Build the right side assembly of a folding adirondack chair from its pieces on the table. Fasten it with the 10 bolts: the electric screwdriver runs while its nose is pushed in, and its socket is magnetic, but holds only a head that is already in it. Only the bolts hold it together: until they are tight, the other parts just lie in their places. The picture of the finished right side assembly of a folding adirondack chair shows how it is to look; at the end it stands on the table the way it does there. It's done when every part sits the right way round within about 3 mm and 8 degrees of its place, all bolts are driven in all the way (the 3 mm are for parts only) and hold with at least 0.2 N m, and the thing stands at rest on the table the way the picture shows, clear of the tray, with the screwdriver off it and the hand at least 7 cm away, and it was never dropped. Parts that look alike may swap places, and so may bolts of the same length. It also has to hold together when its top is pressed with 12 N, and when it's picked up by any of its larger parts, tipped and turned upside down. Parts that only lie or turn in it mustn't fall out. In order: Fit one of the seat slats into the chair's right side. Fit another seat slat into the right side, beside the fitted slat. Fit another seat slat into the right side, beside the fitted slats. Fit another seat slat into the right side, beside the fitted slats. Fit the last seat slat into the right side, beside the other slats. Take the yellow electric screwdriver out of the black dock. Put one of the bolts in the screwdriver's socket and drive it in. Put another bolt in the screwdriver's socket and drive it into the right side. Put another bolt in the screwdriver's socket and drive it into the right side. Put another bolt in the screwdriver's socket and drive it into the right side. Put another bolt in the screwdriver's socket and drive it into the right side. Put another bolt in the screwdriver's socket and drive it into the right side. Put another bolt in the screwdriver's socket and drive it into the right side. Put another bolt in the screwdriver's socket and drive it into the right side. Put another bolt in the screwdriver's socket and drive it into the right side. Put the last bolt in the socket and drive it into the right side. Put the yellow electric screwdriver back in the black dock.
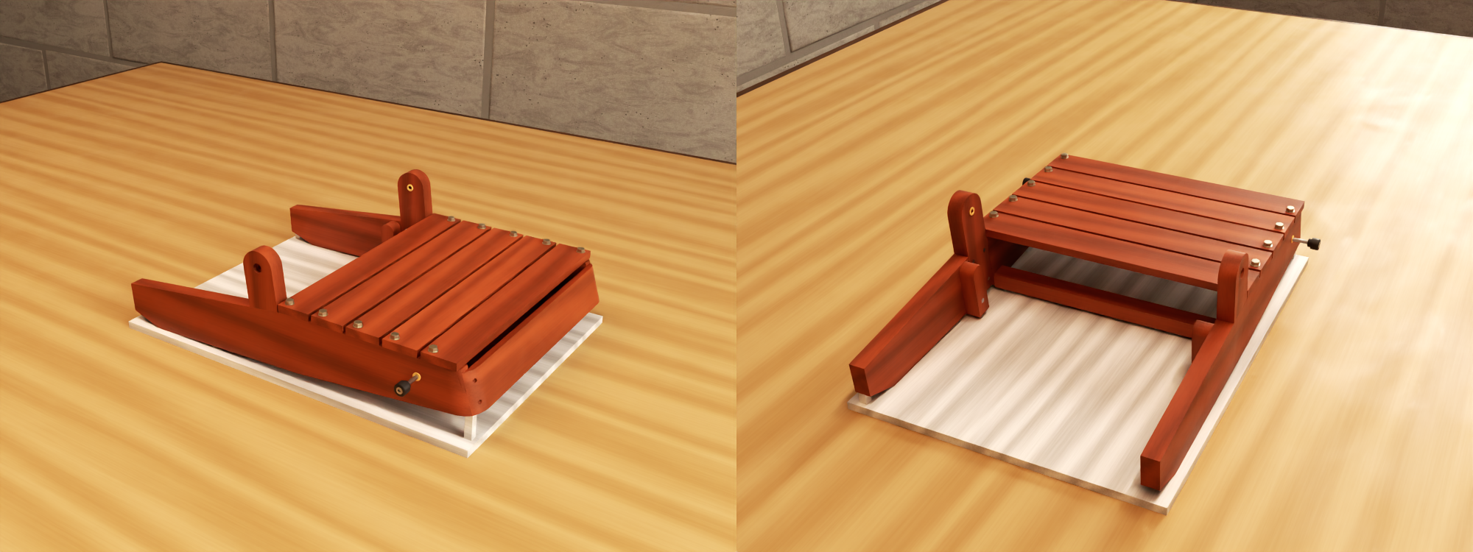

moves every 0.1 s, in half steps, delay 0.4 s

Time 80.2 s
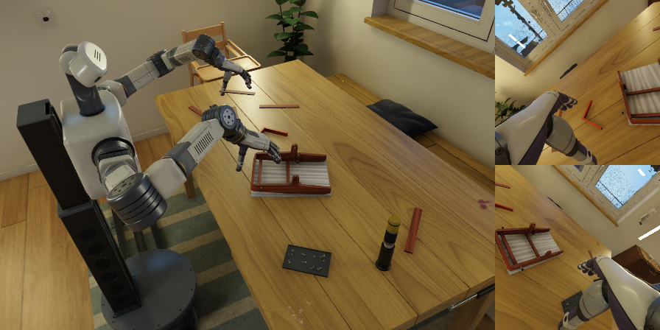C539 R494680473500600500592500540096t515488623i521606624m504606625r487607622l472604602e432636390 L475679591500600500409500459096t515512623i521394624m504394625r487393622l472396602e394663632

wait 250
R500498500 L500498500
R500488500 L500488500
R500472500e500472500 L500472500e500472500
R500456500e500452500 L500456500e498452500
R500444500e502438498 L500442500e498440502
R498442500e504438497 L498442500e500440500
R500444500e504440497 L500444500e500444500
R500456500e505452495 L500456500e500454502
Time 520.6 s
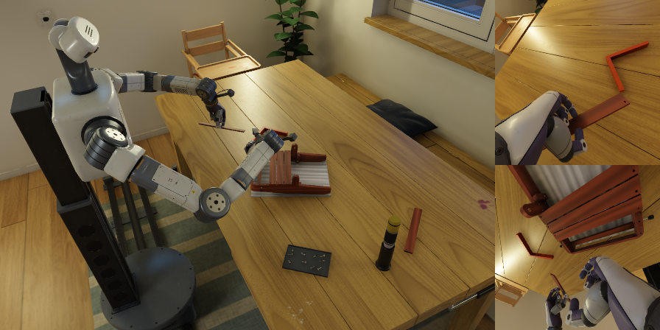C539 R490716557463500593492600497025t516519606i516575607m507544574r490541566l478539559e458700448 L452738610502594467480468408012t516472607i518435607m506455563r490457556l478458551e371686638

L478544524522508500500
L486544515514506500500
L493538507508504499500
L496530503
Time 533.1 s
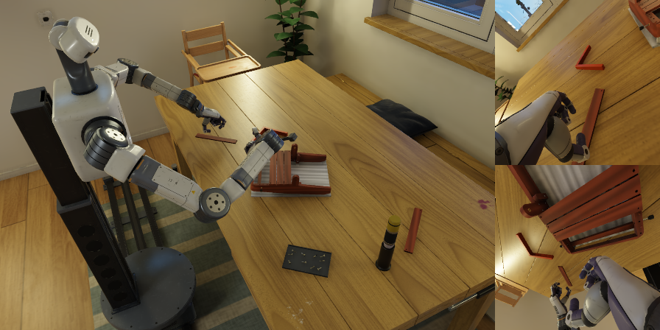C539 R490716557463500593492600497025t516519606i516575607m507544574r490541566l478539559e458701448 L442749622499600501409500459025t516481607i517425608m506456574r490460566l479461559e348675646

L502492500500540500500
L500492500500540500500
L500492502500542500500
L498492500500542500500
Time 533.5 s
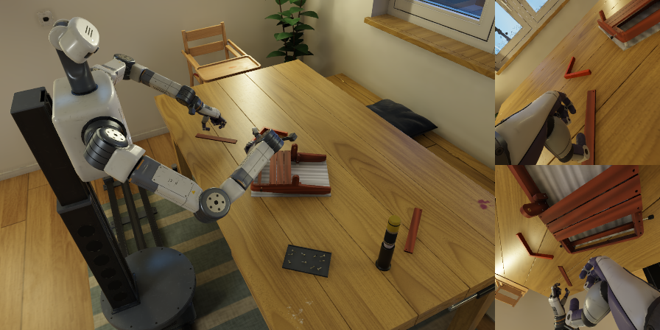C539 R490716557463500593492600497025t516519606i516575607m507544574r490541566l478539559e458701448 L442747622500600501401500487025t516481607i517425608m506456574r490460566l479461559e345671647

L500492500500542500500
L500492498500542500500
L502492500500542500500
L502492500500542500500
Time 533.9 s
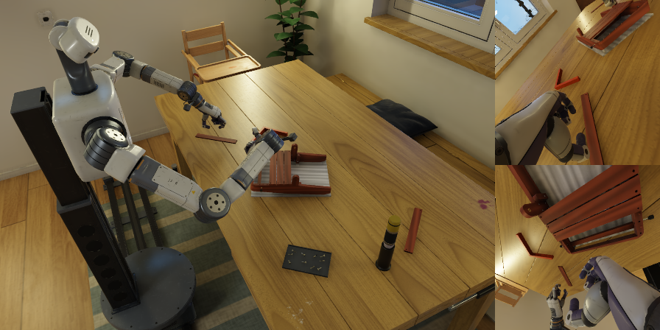C539 R490716557463500593492600497025t516519606i516575607m507544574r490541566l478539559e458701448 L443746622500600500401500515025t516481607i517425608m506456574r490460566l479461559e345667648

L502492500500542500500
L500494500500542500500e518500499
L500492500500542500500
L500492500500542500500
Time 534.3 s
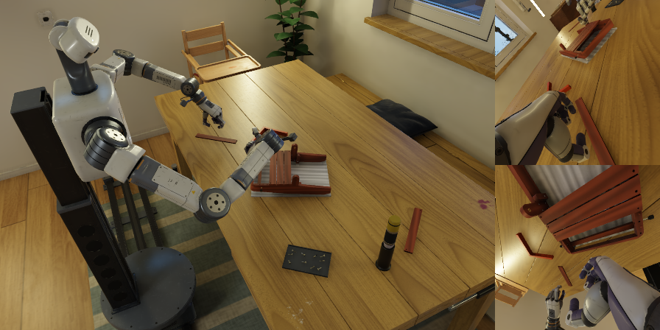C539 R490716557463500593492600497025t516519606i516575607m507544574r490541566l478539559e458701448 L442744622500600501409500542025t516481607i517425608m506456574r490460566l479461559e347666648

L500494500500540500500
L500494500500540500500
L500494502500542500500
L500494500500542502500
